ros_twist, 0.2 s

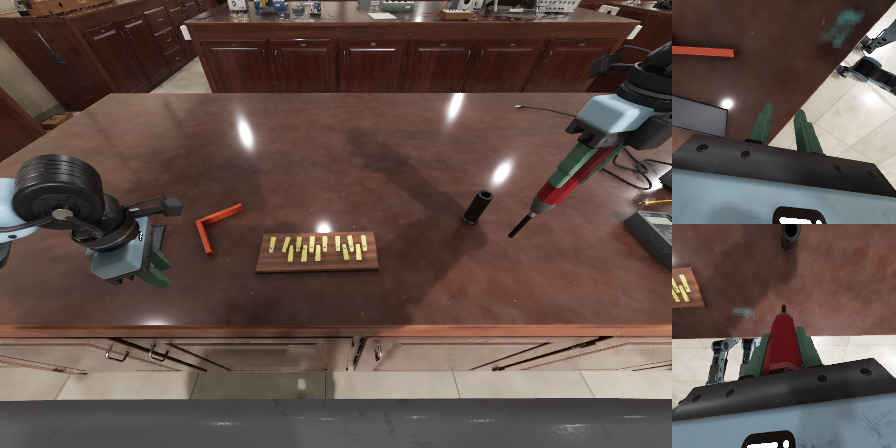R 501 -386 280, 0 0 -100, 20 -98 0, 33. L 411 330 123, 0 0 -100, -92 -38 -1, 30. Base. Head 0 50. Camera 201 -1 518, 64 0 -77, 0 -100 0

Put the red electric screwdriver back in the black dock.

right_twist: {linear: {x: 0.000, y: 0.000, z: 0.000}, angular: {x: 0.00, y: 0.00, z: 0.00}}
right_gripper: {position: 0.000}
left_twist: {linear: {x: 0.000, y: 0.000, z: 0.000}, angular: {x: 0.00, y: 0.00, z: 0.00}}
left_gripper: {position: 0.030}
cmd_vel: {linear: {x: 0.000, y: -0.067}, angular: {z: 0.00}}
head: {pan: 0.00, tilt: 0.00}
